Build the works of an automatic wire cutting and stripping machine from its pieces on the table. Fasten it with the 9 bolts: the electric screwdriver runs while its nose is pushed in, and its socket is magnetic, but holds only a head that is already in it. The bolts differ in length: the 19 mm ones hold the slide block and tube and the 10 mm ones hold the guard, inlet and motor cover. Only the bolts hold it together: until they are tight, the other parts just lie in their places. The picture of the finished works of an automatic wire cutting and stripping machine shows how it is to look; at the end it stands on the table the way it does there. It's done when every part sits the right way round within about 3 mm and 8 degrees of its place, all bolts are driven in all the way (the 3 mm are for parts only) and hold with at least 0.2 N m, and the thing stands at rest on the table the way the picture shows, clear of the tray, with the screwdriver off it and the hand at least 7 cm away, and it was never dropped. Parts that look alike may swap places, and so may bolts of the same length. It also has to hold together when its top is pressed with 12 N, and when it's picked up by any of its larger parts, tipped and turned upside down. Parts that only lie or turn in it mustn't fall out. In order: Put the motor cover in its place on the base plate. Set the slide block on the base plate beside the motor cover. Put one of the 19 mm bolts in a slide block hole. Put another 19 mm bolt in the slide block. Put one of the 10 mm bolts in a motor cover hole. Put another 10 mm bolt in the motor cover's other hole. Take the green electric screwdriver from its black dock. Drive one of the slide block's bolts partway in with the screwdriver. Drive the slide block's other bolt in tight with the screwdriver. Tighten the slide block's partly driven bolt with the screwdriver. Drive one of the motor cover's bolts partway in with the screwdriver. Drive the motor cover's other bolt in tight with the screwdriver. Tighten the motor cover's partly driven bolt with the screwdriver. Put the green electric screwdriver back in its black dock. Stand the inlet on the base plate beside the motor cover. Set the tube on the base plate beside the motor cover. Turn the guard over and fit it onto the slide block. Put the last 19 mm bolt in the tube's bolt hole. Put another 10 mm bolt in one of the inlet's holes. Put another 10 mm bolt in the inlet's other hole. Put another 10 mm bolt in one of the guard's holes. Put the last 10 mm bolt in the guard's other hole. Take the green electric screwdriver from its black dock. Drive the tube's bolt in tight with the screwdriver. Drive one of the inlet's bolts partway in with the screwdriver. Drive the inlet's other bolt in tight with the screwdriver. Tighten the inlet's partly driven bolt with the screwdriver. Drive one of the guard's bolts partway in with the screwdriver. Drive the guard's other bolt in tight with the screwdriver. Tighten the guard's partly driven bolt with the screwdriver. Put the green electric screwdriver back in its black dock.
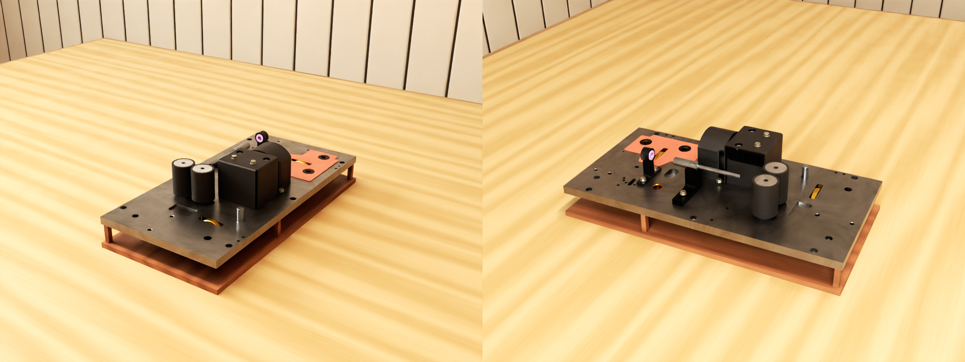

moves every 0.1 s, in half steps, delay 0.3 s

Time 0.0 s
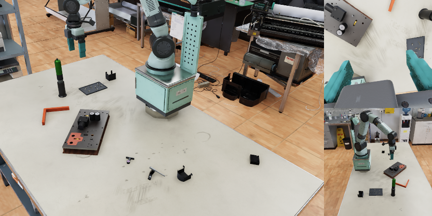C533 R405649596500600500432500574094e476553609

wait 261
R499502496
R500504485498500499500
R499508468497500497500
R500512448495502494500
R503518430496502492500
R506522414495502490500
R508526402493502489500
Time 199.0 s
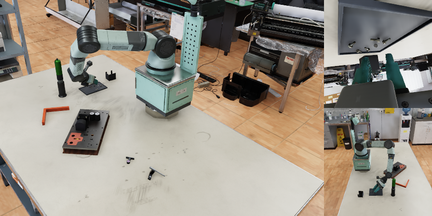C533 R407725666525559577405500531027e423625581

R500500500503500499504
hold
hold
R500502500500500500497
hold
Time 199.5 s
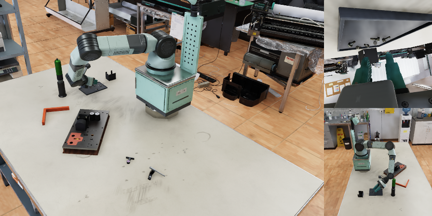C533 R407724665527550582405500531030e425632576

hold
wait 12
R500500500500500500503
R500502500
R501506503500500500491
R503510505500502500500
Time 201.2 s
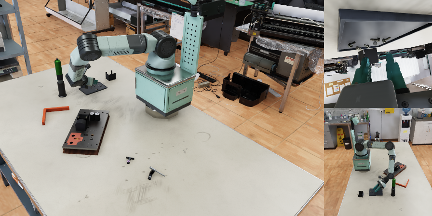C533 R407724665527550582405500531028e425632576

R502514507500502500482
R502518507498502499500
R502518507498502499500
R503512505500502500500
R501508503
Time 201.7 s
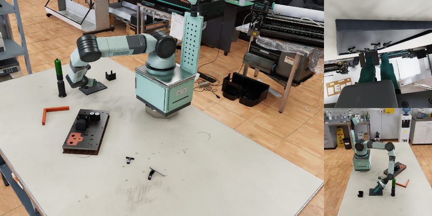C533 R407727666528550582405500532013e424634577

R501504503
R499502502500500500503
hold
R500500500
R500500500500500500495
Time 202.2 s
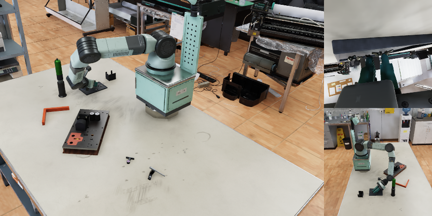C533 R408729667529550582406500533013e423637579

hold
hold
hold
hold
hold
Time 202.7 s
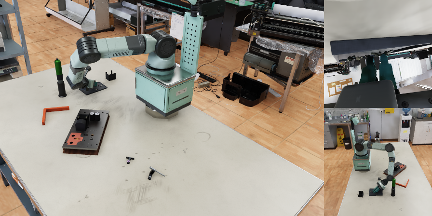C533 R407729667529550582406500533010e423637579

hold
hold
R500504500
R500506500
R502506501
R500506500
R500500500
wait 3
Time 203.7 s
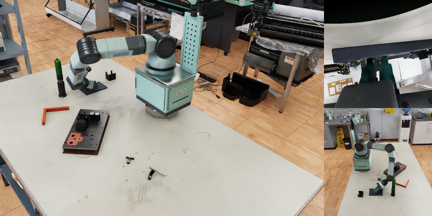C533 R408730667529550582406500533010e423638579

hold
hold
hold
hold
hold
hold
hold
R500500500500500500490
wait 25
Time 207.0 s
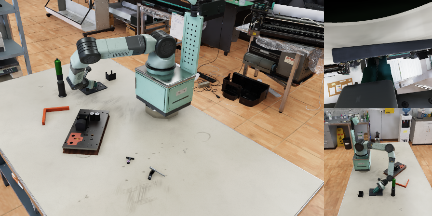C533 R408730667529550582406500533006e423637579

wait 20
R500496500
R500490500
R500478500
R500466500
R498448493501500504500
R495434484500502508500
R490428472500502515500
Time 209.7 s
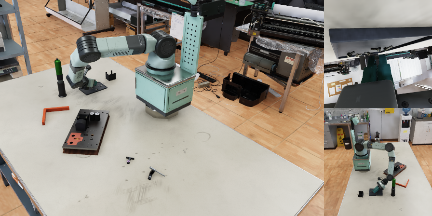C533 R407727667529550582406500533006e423635579

R485422460500500521500
R483424448498500527500
R479420441496502532500
R482422438494504532500
R483420434494502532500
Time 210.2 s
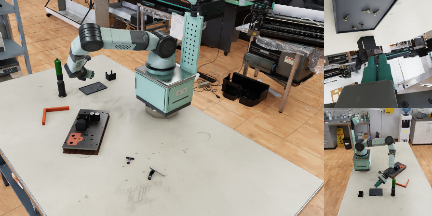C533 R405708660522554581407488533006e429619573

R485424434492502531500
R486426431490504532500
R489428429490506532500e572434477
R492430426487508534500
R495436423485508533500
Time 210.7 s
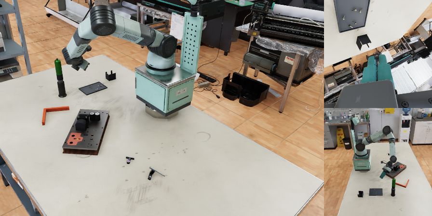C533 R400687643506563577415463537006e444597563

R498440420483508533500
R500448412479510533500
R502456406477512535500
R507470404473512533500
R514482402471514533500
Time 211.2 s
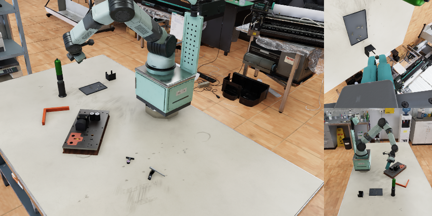C533 R398670622489573568433444549006e465580559

R519498401468516528500e561480494
R522514402467516525500
R527530406468516523500
R533542410466516521500
R535552417468516515500
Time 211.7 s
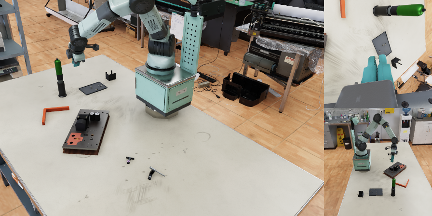C533 R402665595474583550458444572006e483570559

R536562419467516511500
R536568425470516509500
R538572432471516506500
R541576435472516504500
R542576440472516502500
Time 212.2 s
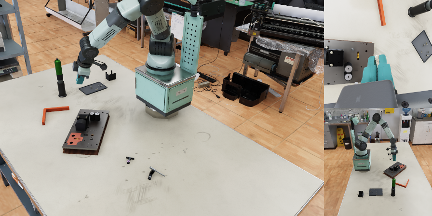C533 R410678572466590529479463591006e491571556

R543576442473516500500
R541578448475514499500
R536578453478512497500
R528576458480512496500
R516568469486508498500
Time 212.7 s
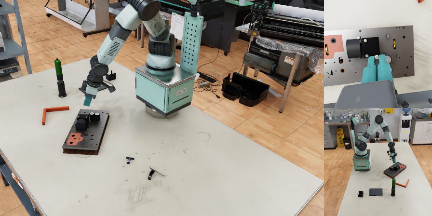C533 R421699555467594511495486599006e487575552

R504558480490506497500
R495544490
R490532497
R491520501
R495510503
